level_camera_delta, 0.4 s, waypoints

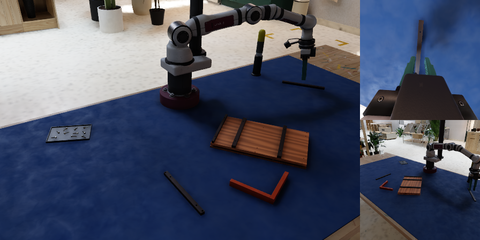R 581 601 1362, 12 99 -5, -38 0 -93, 24. Camera 653, 0 53 85, 100 -1 0

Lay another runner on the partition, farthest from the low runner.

R504536503501499499500
